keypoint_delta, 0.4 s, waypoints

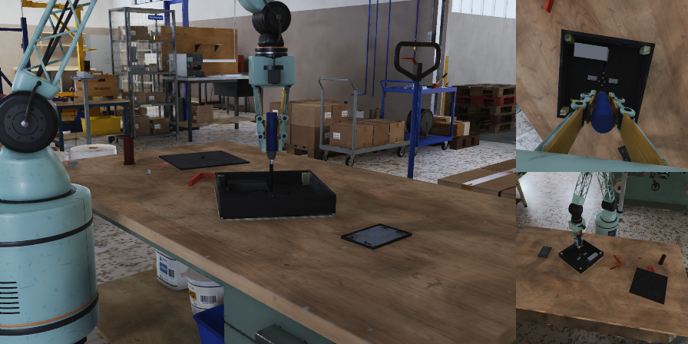R 39 237 1429, 1 100 0, 99 -1 12, 31. Base. Camera 419, 0 22 98, 100 0 0

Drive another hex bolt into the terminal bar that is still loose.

R502517490529500503468501495 B500500500
